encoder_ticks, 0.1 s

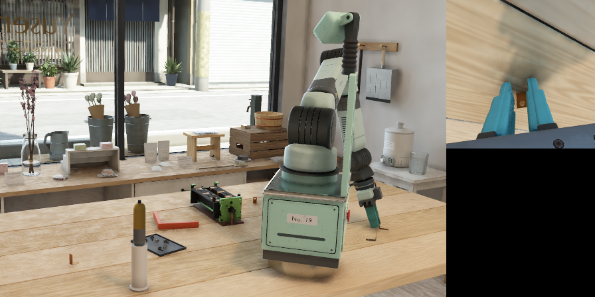R joints 95 59 -14 117 -67 8 152, -193 -399 18, -34 4 -94, -13 -99 0, 19. Camera -153 1513 623, 25 -95 -20, -97 -26 3
3127,2715,1885,3380,1283,2144,3780,19

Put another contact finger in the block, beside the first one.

3129,2715,1887,3379,1285,2147,3780,19
